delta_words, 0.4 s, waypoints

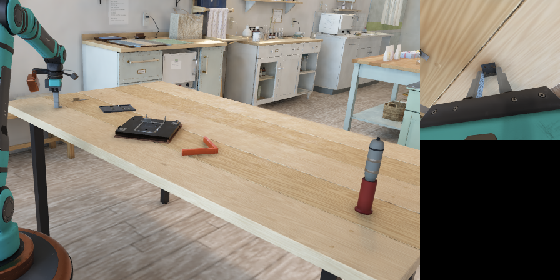R -660 521 1887, -1 100 0, 25 0 -97, 28. Base. Camera 1297, 2 32 95, 100 -7 0

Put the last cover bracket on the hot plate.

R right 46 up 44 near 22 cw 3 close 28
